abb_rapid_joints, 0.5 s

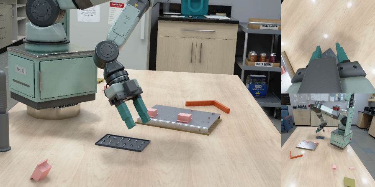R joints -42 65 -49 130 -35 -55 65, 478 -13 94, 61 8 -79, 3 -100 -8, 50. Camera 1439 -890 502, -71 66 -24, 67 74 4
MoveAbsJ [-42.2,65.5,-48.5,130.3,-34.8,-54.5,64.8], vmax, fine, tool0;
g_MoveTo 50.0;

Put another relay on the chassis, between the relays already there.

MoveAbsJ [-42.5,66.0,-48.7,130.5,-32.6,-53.9,66.8], vmax, fine, tool0;
